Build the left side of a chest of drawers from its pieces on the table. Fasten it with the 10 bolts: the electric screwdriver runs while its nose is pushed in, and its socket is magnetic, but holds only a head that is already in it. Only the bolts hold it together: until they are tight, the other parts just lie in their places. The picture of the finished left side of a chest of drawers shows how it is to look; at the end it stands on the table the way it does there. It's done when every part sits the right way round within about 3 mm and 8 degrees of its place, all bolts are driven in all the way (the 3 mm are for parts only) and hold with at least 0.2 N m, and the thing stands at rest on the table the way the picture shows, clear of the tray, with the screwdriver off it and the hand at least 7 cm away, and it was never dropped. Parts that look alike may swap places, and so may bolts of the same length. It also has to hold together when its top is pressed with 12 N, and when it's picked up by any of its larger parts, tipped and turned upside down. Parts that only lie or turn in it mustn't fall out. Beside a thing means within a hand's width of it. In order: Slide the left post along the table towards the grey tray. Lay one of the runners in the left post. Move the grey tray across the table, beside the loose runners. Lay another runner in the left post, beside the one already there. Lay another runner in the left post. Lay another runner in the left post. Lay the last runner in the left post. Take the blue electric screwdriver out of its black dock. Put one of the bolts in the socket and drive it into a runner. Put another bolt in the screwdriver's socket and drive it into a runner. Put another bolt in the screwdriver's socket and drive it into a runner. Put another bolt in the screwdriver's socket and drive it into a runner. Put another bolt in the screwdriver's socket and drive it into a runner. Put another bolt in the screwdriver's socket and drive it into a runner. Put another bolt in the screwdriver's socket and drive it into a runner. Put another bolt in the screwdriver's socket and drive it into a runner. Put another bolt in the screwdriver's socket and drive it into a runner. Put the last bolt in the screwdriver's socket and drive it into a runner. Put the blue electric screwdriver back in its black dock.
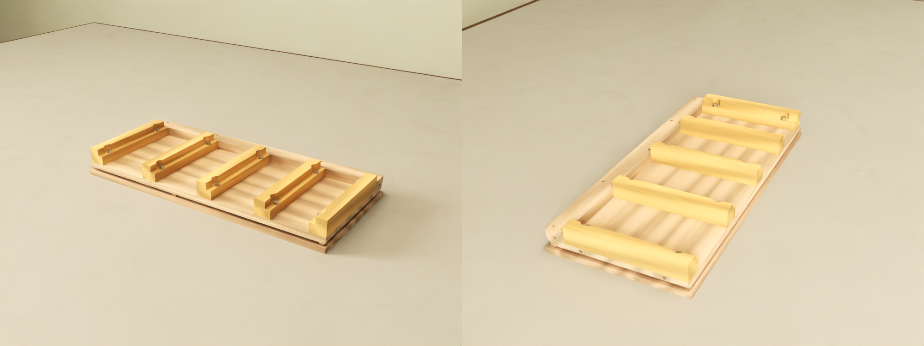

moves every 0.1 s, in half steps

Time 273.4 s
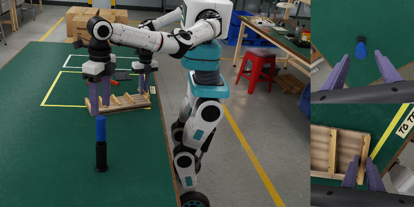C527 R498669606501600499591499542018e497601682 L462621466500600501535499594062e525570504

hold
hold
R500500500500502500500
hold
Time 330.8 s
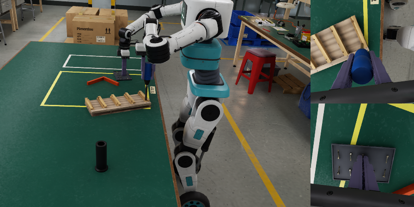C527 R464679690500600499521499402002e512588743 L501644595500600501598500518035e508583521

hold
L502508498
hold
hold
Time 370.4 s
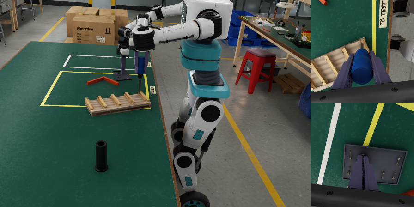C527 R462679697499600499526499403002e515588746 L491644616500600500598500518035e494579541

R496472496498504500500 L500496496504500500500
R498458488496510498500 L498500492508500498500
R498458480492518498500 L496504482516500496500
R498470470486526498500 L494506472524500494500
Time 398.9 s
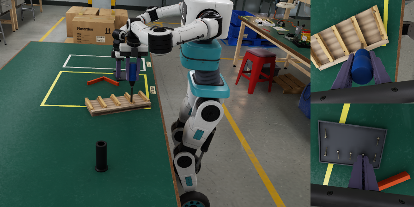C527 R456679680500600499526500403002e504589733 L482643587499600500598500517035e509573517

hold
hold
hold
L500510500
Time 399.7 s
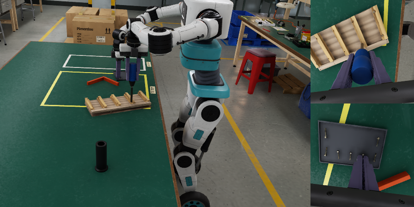C527 R456679680500600499526500403002e504589733 L482644587500600500598500517035e509573517

hold
L500508498
hold
L502508500
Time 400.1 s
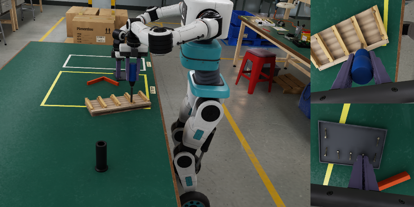C527 R456679680500600499526500403002e504589733 L482644587500600501598500517035e509573516

hold
hold
hold
R498502500 L500508500
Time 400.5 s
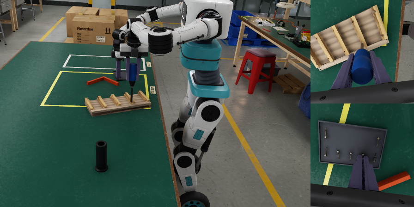C527 R456679680500600499526500403002e504589733 L482644587499600500598501517035e509573517

hold
L502508500
hold
L502510500
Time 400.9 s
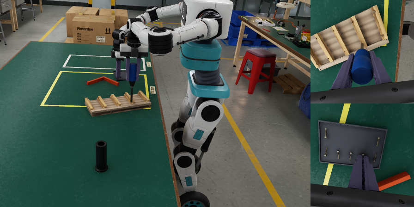C527 R456679680500600499526500403002e504589733 L482644587499600500598501518035e509573517

hold
hold
hold
hold
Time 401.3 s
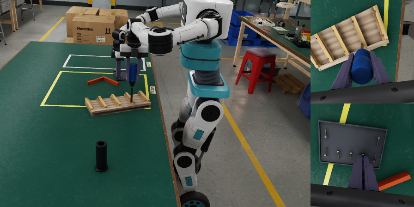C527 R456679680500600500526500403002e504589733 L482644587499600500598501518035e509573517

hold
hold
hold
L500508500
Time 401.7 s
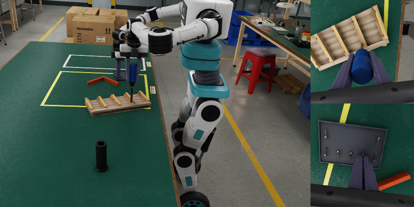C527 R455679680500600500526500403002e504589733 L482644587499600500598501518035e509573517

hold
hold
hold
hold
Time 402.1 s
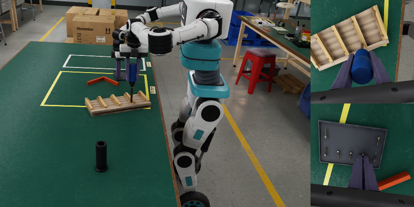C527 R455679680500600500526500403002e504589733 L482644587499600500598501517035e509573517

hold
L502508500
hold
hold
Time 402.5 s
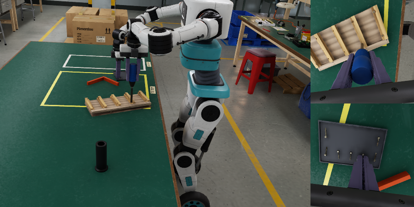C527 R455679680500600500526500403002e504589733 L482644587499600500598501518035e509574517

L500508500
hold
hold
L502508500
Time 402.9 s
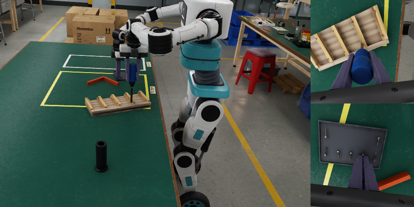C527 R455679680500600499526500403002e504589733 L482644587499600500598501518035e509574517

hold
hold
hold
hold
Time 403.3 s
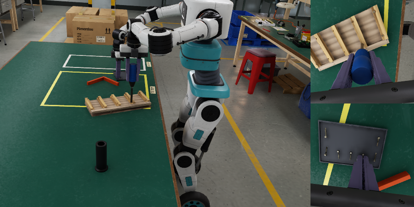C527 R455679680500600499526500403002e504589733 L482644587499600500598501518035e509574517

hold
hold
hold
hold
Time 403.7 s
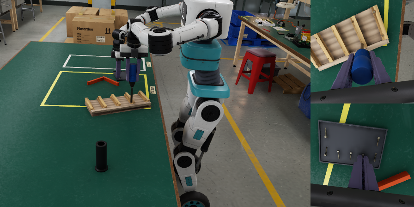C527 R455679680500600499526500403002e504589733 L482644587499600500598501518035e509574517

hold
hold
hold
hold
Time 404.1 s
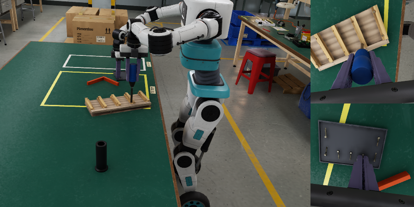C527 R455679680500600499526500403002e504589733 L482644587499600500598501517035e509574517

hold
hold
hold
hold
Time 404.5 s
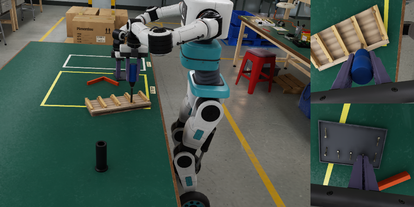C527 R455679680500600499526500403002e504589733 L482644587499600500598501518035e509574517

hold
hold
hold
R500500500 L500506500
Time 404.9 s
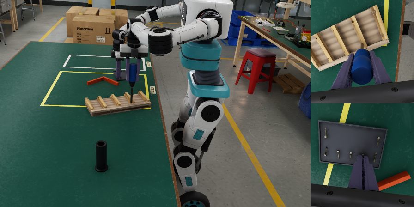C527 R455679680500600499526500403002e504589733 L482644587499600500598501517035e509574517

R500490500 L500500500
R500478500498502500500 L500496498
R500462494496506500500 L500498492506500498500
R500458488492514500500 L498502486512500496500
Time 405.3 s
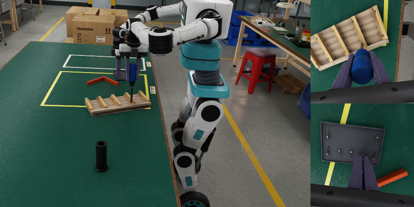C527 R456674679499600498524498403002e505587735 L482644587500600502598500518035e511573515

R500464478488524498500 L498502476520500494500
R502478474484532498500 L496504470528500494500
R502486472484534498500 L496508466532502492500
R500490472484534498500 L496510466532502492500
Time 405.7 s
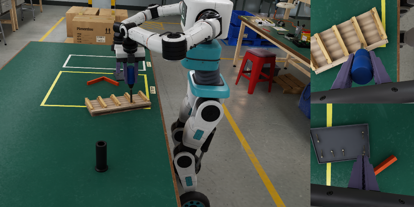C527 R456668674499599488502488401003e506587737 L481644580504597523598492516035e524575505

R498490470482532498500 L496512470528500492500
R500492470482532496500 L496510476522500492500
R500492472482532496500 L498504486512500496500
R500490472482532496500 L500496494506500498500
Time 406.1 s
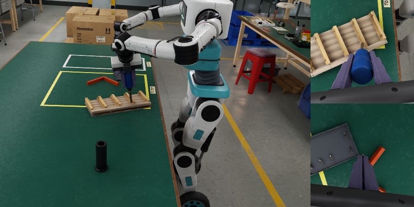C527 R455666668497597475477475406002e508588739 L480646575508591541598485514035e532576501

R502490472482532494500 L500484494
R502492472482532492500 L498478494
R498490470482532492500 L498478492
R500490472482530490500 L494474496500502500500
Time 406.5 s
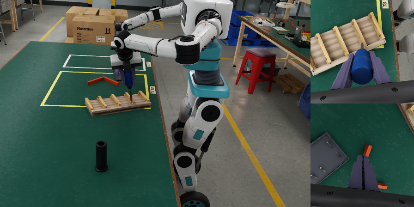C527 R455664662494593463453465419002e511590740 L479642574509591541598484514035e533575500

R500488472482530490500 L482462512502508504500
R500490472482530490500 L470452530502516508500
R500490472482530488500 L460444552504524512500
R500488472480530486500 L456444566504528514500
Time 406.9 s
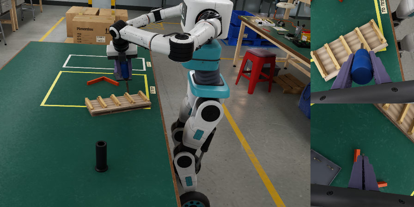C527 R455661656492588453433460437002e512593741 L473633580509590542599489502035e526574504

R500490472480528486500 L452446570504528514500
R498490472480528486500 L452448570506528514500
R500490472482526484500 L450448568506528516500
R502488474482526484500 L450448566506528516500e442480554
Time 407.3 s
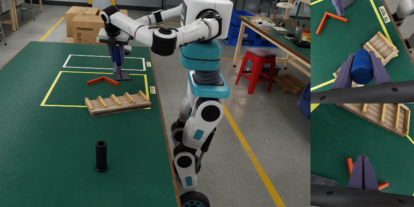C527 R455659650491581442417461459002e514595742 L463621595509590543598500480035e511572515

R500488474480526484500e506508502 L450448568506528516500
R500490474480526482500 L454454566504526514500
R500488472480526480500 L464472560504522514500
R500490472480524480500 L478494548504516510500
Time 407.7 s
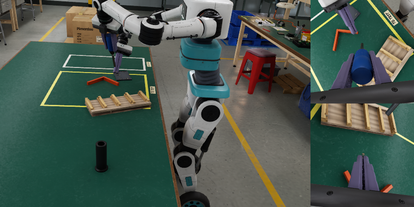C527 R455657644489573432406470483002e515597742 L453612610509589544591511461035e500568528

R500488474480522480500 L488504526
R500486474480522480500 L496508510
R500488472480522478500
R500488472480522478500
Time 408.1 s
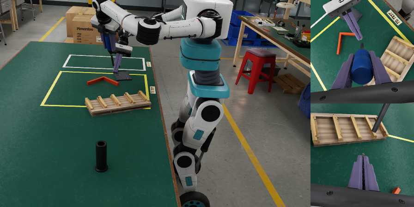C527 R455654638488564424401484503002e517601741 L452614614508589545590513458035e498568531

R502490476482520480500
R502490480484518484500
R502494484488512488500
R500496492494506494500
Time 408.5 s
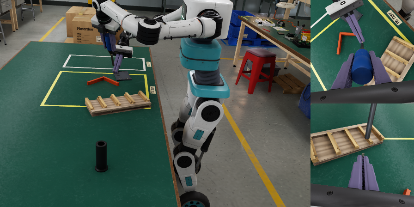C527 R455653634485556419402499517002e518603740 L452614614508589545590513458035e498568531

R500498496498502498500
hold
hold
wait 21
L500500500
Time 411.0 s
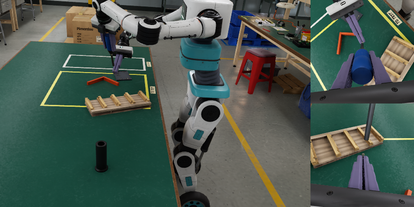C527 R455652633485556418402500518002e518603740 L452614614508589545590513458035e498568531

L502506502
L504514504
L504518506
L502520508
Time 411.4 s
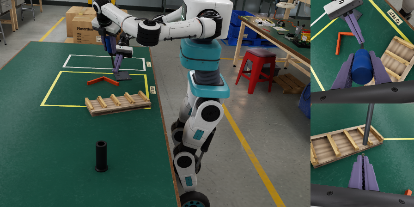C527 R455652633485556418402500518002e518603740 L452617615508589545590513458035e498570531

L502518510
L504516508
L502512506
R500498502 L500508506
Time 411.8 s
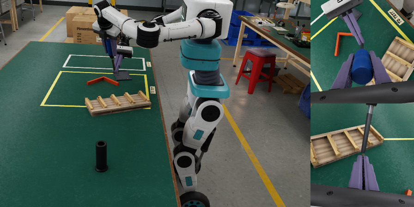C527 R455652633485556418402500518002e518603740 L453621616508589545590513458035e498572531

L500504504
L502502502
L502502502
L500502502500498500500
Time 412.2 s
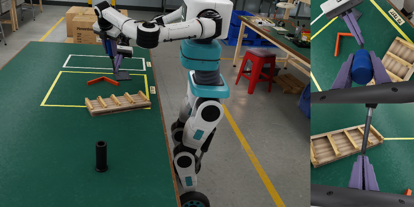C527 R455653634485556418402500518002e518603741 L453622617508589545590513458035e498572532

L500502500500486494500
L502502500498474486500
L502502500496466482500
L502502502496460480500
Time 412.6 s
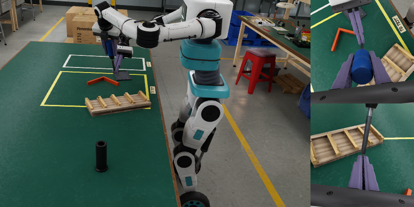C527 R455653634485556419402500518002e518603740 L453622617508589545598502478035e498572531

L502502502496452476500
L500502500496446474500
R500496496498500500500 L500502502494442472500
L502504502494438470500
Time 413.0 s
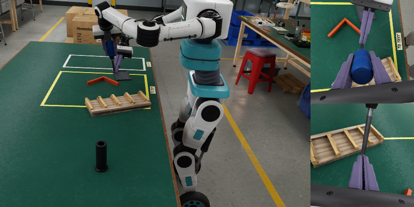C527 R455653634485556419402500518002e518603740 L453622617508589545596482520035e498571531

L502502502494436468500
L502500502496436468500
L502502504494438470500
L504502504496448474500
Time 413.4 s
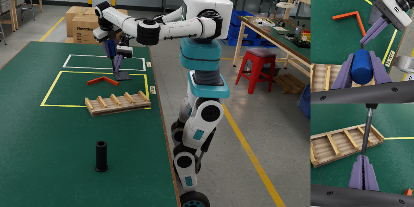C527 R455653634485556419402500518001e518603740 L453622617507589545569463562035e498569531

L502502502500492496500
L500502500504536518500
L500502502504552526500
L500504502504552526500
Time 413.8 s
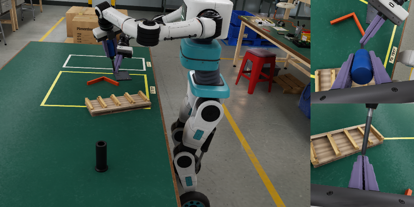C527 R455653634485556419402500518001e518603740 L453622617507589545585471544035e498570531

L502502502502534516500
L502502502
L502502502500504502500
hold
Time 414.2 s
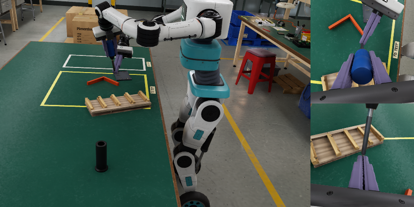C527 R455653634485556419402500518001e518603740 L453622617507589545590475535035e498571531

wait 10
R500496500
hold
hold
L500500500500498498500
